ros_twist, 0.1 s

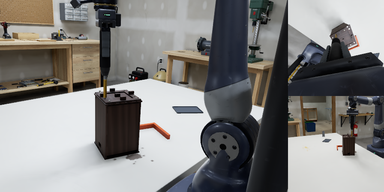R 460 55 351, 0 -1 -100, 85 -53 1, 33. Base. Camera -120 509 436, 64 -71 -29, -73 -68 6

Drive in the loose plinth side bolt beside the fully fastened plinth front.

twist: {linear: {x: 0.000, y: -0.004, z: -0.006}, angular: {x: 0.00, y: 0.00, z: 0.00}}
gripper: {position: 0.000}
cmd_vel: {linear: {x: 0.000, y: 0.000}, angular: {z: 0.00}}
